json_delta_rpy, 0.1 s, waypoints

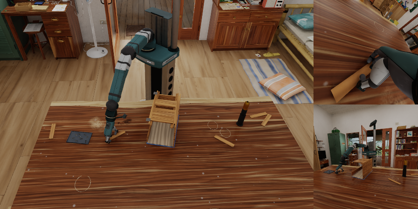R 721 282 3, -16 8 -98, 97 19 -15, 29, tips 16 17 107, 16 77 107, 7 44 74. Base. Camera 1319 1153 1282, -56 -46 -69, -65 76 1

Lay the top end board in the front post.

{"arm": {"position": {"x": -18.8, "y": -55.2, "z": 0.0}, "rotation": {"roll": 0.1, "pitch": -0.1, "yaw": -3.9}, "thumb": {"thumb_x": 0.7, "thumb_y": 0.8, "thumb_z": -0.1}, "index": {"index_x": 0.0, "index_y": -0.8, "index_z": 0.1}, "middle": {"middle_x": 0.0, "middle_y": 0.0, "middle_z": 0.1}}}
